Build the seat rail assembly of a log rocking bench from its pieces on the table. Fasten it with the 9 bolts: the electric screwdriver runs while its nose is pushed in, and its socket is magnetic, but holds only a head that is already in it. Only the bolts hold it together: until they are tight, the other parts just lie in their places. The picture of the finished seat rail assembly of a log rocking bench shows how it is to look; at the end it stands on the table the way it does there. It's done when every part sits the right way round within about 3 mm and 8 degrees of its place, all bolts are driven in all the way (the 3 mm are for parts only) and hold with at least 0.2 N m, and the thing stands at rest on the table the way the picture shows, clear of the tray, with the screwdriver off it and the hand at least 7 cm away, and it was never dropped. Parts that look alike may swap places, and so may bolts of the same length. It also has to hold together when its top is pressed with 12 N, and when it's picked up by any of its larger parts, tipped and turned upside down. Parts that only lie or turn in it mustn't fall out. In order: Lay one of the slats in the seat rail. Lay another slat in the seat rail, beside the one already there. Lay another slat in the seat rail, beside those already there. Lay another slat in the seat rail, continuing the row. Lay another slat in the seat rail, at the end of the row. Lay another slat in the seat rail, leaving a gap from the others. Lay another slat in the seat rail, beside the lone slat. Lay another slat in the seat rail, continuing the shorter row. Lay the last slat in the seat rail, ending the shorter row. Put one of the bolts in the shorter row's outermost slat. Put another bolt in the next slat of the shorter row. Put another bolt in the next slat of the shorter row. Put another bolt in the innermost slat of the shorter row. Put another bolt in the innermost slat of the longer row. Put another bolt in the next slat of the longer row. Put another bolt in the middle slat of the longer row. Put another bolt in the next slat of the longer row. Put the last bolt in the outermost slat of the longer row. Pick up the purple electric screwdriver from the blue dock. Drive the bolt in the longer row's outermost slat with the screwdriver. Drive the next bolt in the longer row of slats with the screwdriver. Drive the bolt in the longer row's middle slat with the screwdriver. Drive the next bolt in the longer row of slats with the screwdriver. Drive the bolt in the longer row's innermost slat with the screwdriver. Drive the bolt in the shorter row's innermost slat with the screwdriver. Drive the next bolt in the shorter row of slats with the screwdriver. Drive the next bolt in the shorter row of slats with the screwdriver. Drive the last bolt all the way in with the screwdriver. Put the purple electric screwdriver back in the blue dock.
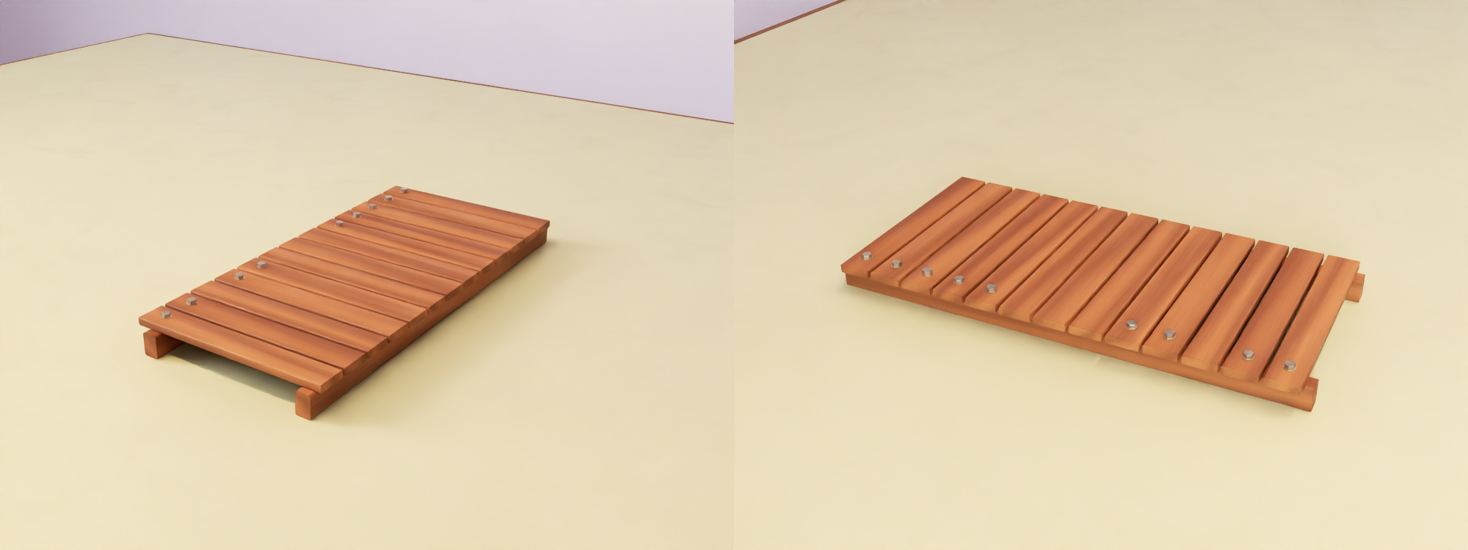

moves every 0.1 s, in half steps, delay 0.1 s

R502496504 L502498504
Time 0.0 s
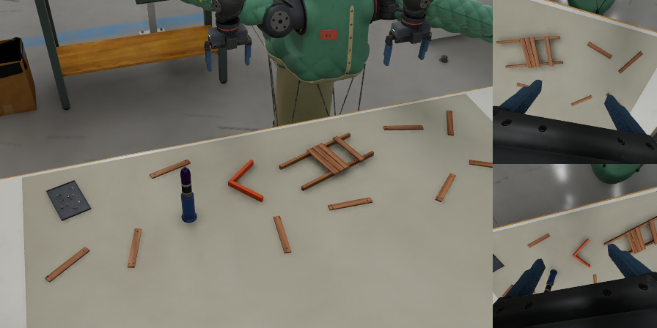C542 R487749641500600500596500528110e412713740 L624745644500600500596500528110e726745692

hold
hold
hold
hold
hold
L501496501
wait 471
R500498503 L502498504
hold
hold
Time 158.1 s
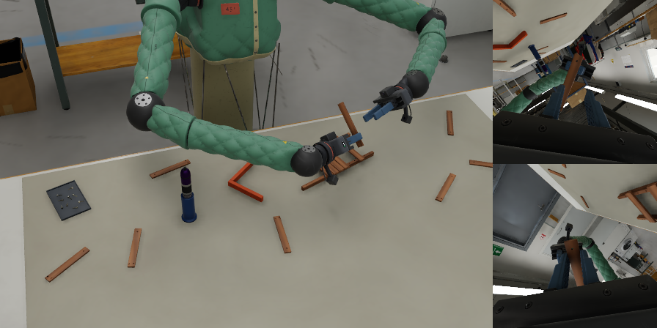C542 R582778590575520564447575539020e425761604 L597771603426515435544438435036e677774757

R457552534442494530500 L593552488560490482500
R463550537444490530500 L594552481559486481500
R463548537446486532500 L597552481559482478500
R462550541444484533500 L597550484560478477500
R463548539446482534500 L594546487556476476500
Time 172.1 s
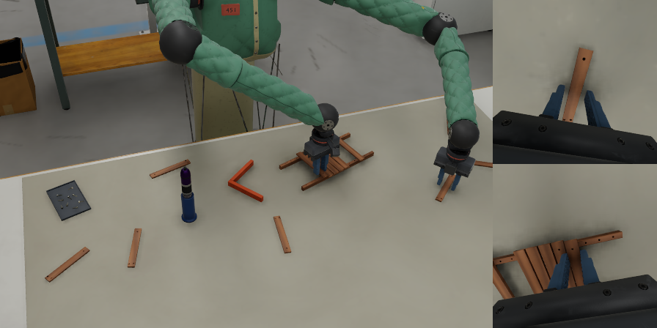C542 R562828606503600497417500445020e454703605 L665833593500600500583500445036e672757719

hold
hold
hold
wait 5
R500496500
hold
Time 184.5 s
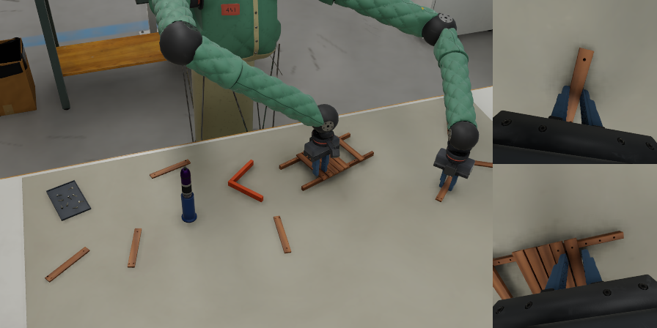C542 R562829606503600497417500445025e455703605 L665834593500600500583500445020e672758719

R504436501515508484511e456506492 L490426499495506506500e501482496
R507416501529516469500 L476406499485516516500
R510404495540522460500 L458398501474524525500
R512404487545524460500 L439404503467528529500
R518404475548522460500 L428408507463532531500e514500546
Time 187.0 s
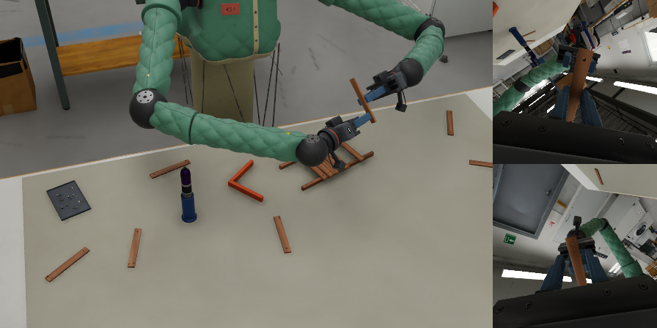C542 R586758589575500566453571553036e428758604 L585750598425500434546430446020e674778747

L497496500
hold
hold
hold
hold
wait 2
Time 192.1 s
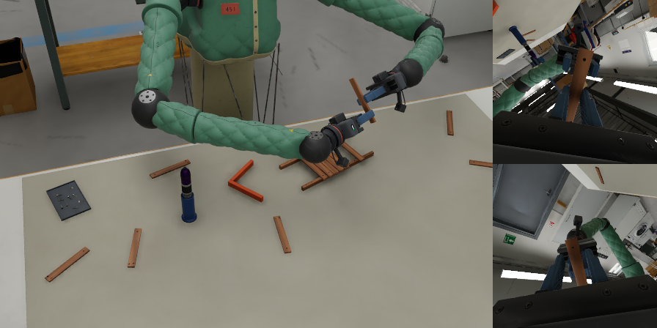C542 R590757592575500566454571553036e430758604 L585750598424500434546430446020e674779747

R500496506
hold
R497496503500500500480
hold
R499496501
hold
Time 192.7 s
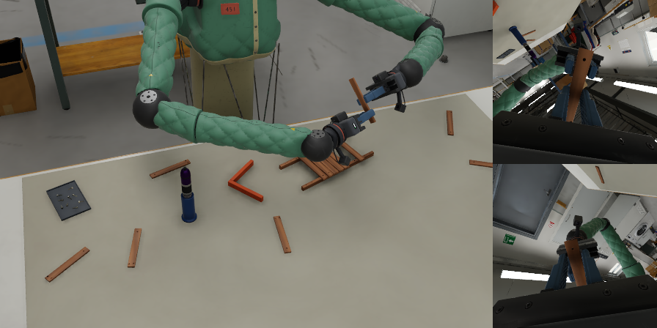C542 R590757593575500566453571553020e430758604 L585750598424500434546430446020e674779747

hold
hold
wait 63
L496496502500500500516
hold
hold
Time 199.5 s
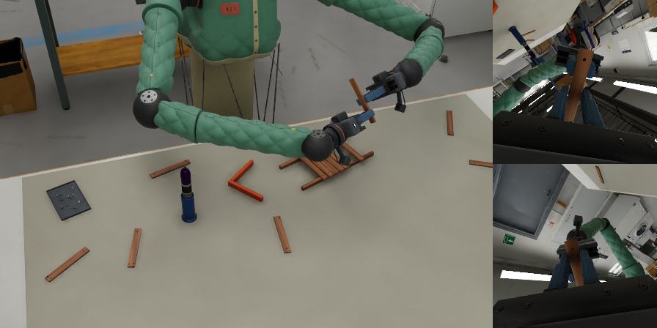C542 R591757593575500566453571553020e431758604 L585750598425500434547430446034e674779747

L499496501
R484498493497500500500 L510498510501500499500
R464502477492502503500 L531498529507500498500
R448516476478500512500 L550506546518500498500e523460552
R440542493458498521500 L564518560531498496500
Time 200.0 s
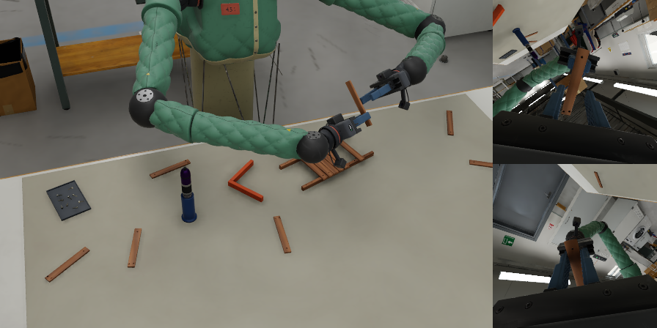C542 R586758589576504565452572551020e428757603 L590751601425503434546431444036e675777751

R439564509444496527500 L576530568542496493500
R446574523441494527500 L576540568547496494500
R452580531440492529500 L580546567548494493500e516426565
R457580537442490533500 L578554562548492493500
R459578535443486534500 L581552562546488491500
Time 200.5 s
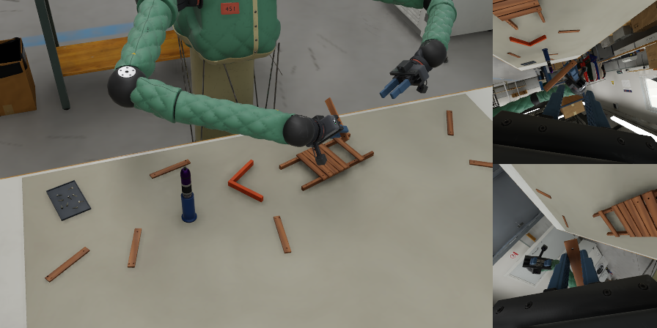C542 R572777594566553554433573510020e415738602 L611761619429533438547456423036e683755773

R459578535446484534500 L578550562544486491500
R457578534446482534500 L581548562545484490500
R459576530447480536500e560408504 L580546564545484490500
R461578527450478538500 L580546564543482489500
R464580521453478541500 L581546562541480489500
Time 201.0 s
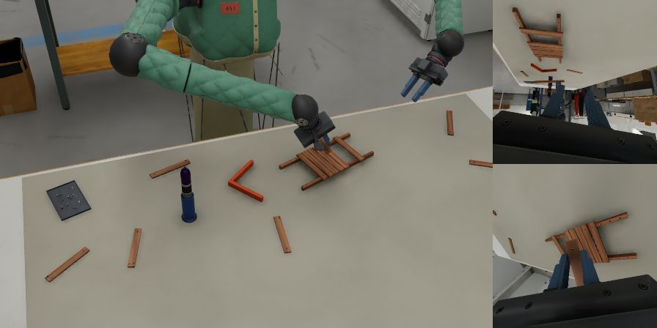C542 R562799603536590526416543467020e420712602 L633775636441562448556486418036e684740788

R469580515456478541500 L583546561541478489500
R475580509462480538500 L581546562541478486500
R485570505471486528500 L580544564539476485500
R493554504486494515500e564512502 L578542562536474485500
R496534504 L581542562536472482500
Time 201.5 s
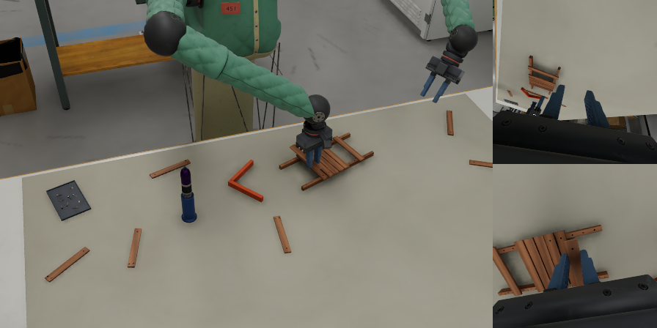C542 R556820605503600497416501445020e444697605 L656789653459584464572507431036e682733798

R497514503 L581542562535472480500
L583544564533472479500
L583546564532470481500
L578554562530470479500
L571562558528470476500
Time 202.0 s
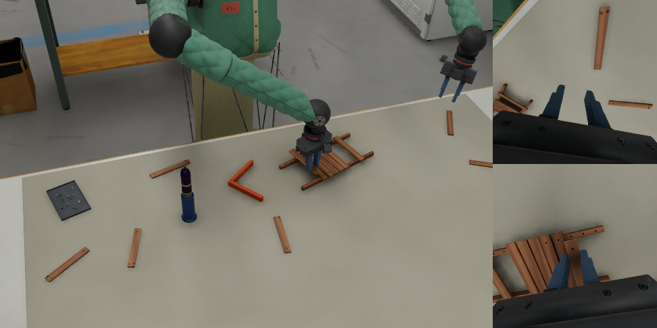C542 R556824605502600497417500445020e448699605 L679801670481597485590510457036e681728803

L555570546525472477500
L533576529519476480500
L513570512514484485500
L506554505
L500532503
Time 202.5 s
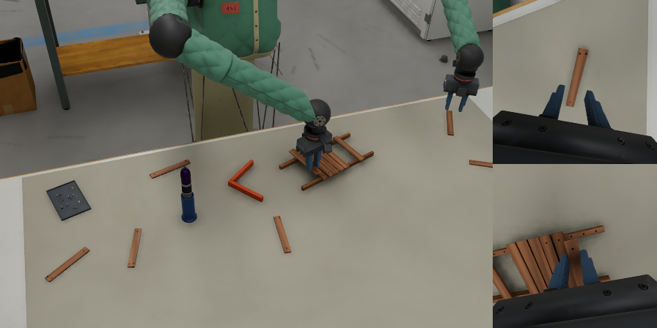C542 R556824605502600497416500445020e448699605 L690820678499600501598501478036e682731801

hold
L496498502
hold
hold
hold
hold
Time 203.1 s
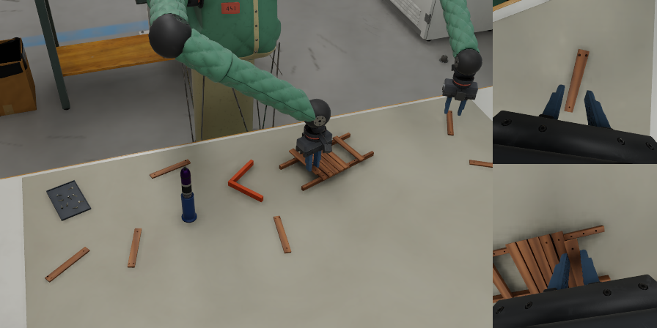C542 R556824605502600497416500445020e448699605 L690824678500600501597500478036e682733800

hold
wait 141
R499500499 L497502500
R504510490 L499520499
R508518483 L497536497
R505516489499500499500 L499538499
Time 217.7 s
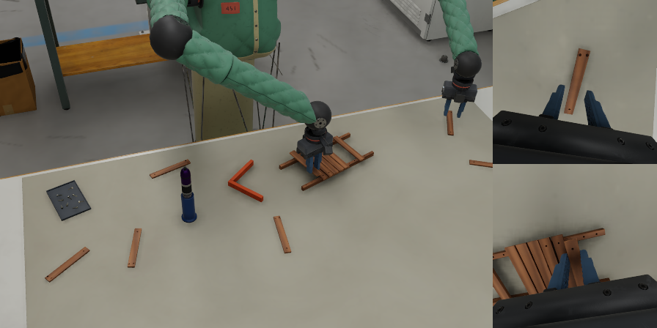C542 R557825604502600497416500445020e448700605 L690827678500600501597501478036e682734799

R500512497 L499532499
R499508501 L499518501
R497506503 L497510503
L497502503
hold
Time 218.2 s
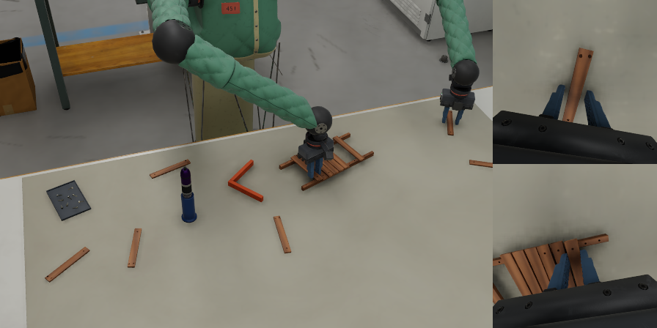C542 R557829603503600496416500445020e450703604 L690834678500600500597500478036e682737797

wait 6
R499498501500498500514 L499496501500500500480
R499498501500498500505
hold
R497496500
hold
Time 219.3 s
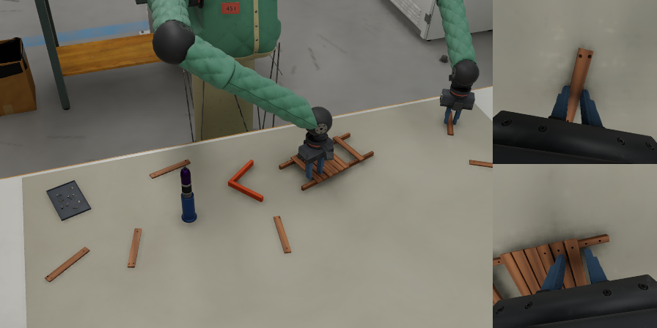C542 R557829603503600497417500444033e450703604 L690834678499600501597501478020e682737797

hold
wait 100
R499488501501502499500 L497486500
R499464504504504496500 L497462500
R499442504512510487511e465494497 L493436499497494503500
R503426506523522475500 L483412492490480510500
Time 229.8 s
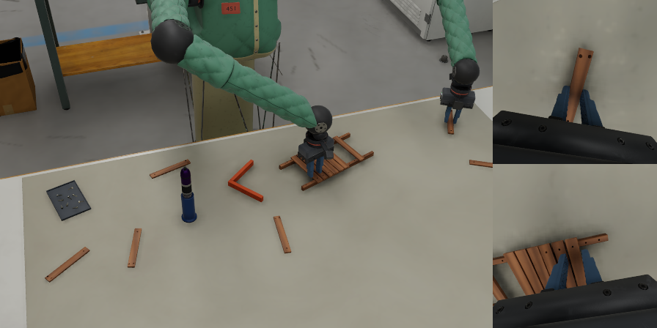C542 R558826603504600498416502446025e448702604 L690831678499600501597501478020e682736798

R506422503536530468500 L468404481486468517500
R511420497541532465500 L454410468485462525500
R517422488544532467500 L440422455484460529500
R521422484548530469500 L432432447484456532500
R520420478550528470500 L423440442487456534500
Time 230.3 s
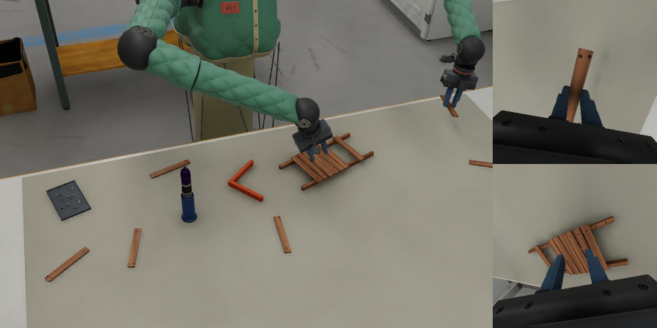C542 R560806602533592523411538474036e425709603 L681809671485598487599516505020e682729802

R520422472550526473500 L417448439490458537500
R523420467554526474500 L414446436490460537500
R521422465557524477500 L414446439491460538500
R520424467557520477500 L417446442494462541500
R522422468559516478500 L419446440496464543500
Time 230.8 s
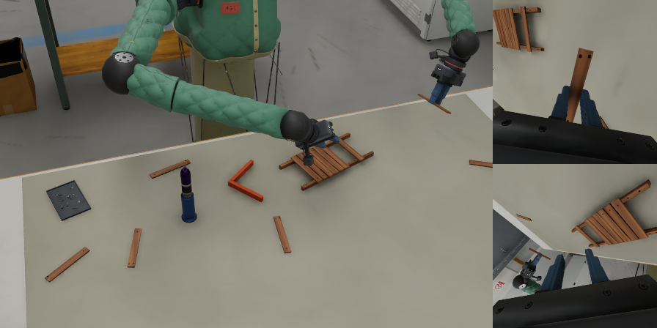C542 R567785594560563549422559520036e413728602 L659795654463587468579548538020e682732798

R524422468560514480500 L419448440499466542500e506532459
R529420472560510482500 L418448445500466544500
R535424483560508482500 L415446445500468544500
R544438503557504483500 L418446445502470545500e506538453
R550452517549502486500 L416442443503472549500
